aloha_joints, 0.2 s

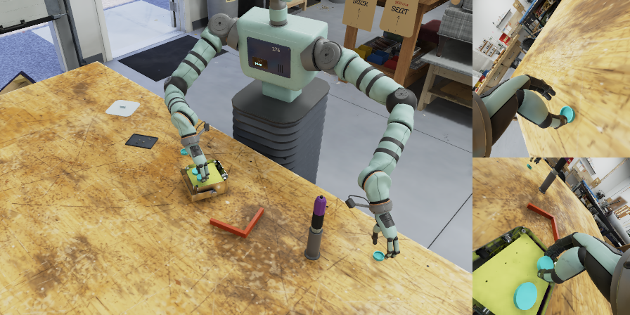R joints 59 23 -44 79 77 -74 13, 556 14 76, -1 1 -100, 52 85 1, 26, tips 12 19 105, 20 56 106, 6 58 105. L joints 43 82 -58 73 67 -60 99, 499 633 49, 1 1 -100, -50 -87 -1, 44, tips 13 -11 105, 20 -68 105, 6 -67 105. Torso joints 225. Base. Camera 1424 748 1026, -65 -45 -61, -56 83 0
[0.742, 1.438, -1.007, 1.277, 1.172, -1.045, 1.728, 0.54, 0.013, -0.011, 0.105, 0.020, -0.068, 0.105, 0.006, -0.067, 0.105, 1.034, 0.402, -0.765, 1.386, 1.345, -1.293, 0.232, 0.32, 0.012, 0.019, 0.105, 0.020, 0.056, 0.106, 0.006, 0.058, 0.105, 0.225, 0.000, 0.000, 0.000]

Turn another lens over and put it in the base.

[0.742, 1.438, -1.007, 1.276, 1.173, -1.046, 1.728, 0.54, 0.013, -0.011, 0.105, 0.020, -0.068, 0.105, 0.006, -0.067, 0.105, 1.031, 0.401, -0.764, 1.384, 1.344, -1.288, 0.222, 0.14, 0.013, 0.030, 0.102, 0.019, 0.050, 0.104, 0.006, 0.053, 0.103, 0.225, 0.000, 0.000, 0.000]
